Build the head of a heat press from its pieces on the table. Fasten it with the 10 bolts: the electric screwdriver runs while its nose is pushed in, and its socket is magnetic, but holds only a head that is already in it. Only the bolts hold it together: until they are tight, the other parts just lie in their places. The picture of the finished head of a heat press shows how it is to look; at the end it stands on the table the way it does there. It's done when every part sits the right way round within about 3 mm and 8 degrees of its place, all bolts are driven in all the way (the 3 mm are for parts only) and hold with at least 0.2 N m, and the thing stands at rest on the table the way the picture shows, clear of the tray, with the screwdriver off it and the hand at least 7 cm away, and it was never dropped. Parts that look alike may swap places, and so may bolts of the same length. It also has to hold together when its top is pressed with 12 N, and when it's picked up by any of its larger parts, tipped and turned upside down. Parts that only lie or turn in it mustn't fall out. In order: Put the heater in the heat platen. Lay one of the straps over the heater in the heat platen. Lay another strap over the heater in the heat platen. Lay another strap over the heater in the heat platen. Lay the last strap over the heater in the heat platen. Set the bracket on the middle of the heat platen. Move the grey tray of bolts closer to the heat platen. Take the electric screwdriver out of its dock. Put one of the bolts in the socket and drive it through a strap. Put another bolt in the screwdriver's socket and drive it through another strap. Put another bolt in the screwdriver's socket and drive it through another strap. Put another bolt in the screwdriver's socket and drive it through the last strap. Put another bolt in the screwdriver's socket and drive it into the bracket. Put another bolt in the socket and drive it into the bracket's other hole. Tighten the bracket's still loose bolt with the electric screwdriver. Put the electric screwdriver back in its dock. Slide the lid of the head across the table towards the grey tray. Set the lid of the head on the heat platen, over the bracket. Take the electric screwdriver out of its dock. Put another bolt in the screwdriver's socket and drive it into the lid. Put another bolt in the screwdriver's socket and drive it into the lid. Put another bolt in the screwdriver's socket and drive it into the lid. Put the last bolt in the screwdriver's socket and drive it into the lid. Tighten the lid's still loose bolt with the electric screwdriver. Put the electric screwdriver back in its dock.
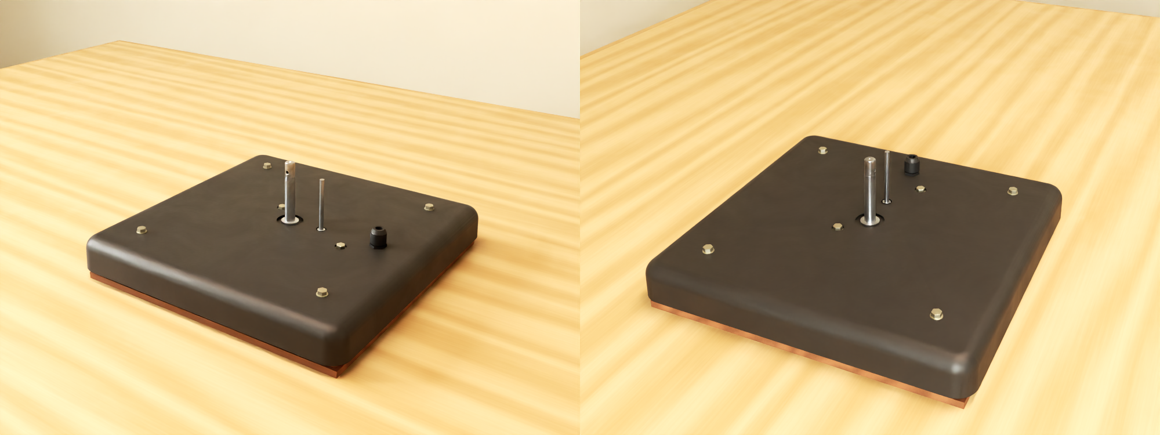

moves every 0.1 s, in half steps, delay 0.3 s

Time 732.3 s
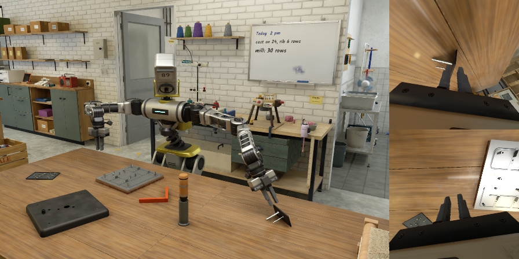C513 R364631675500600499594500465017e334582741 L583649546545585471588464531016e555587632

L500500500
L502500500500500498484
hold
L500500500500500500500
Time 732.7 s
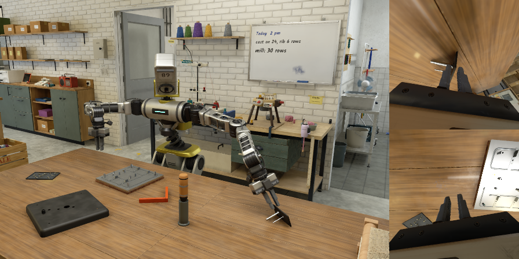C513 R364631675500600499594500465017e334582741 L584652545544585471588464530016e554588631

hold
hold
hold
hold
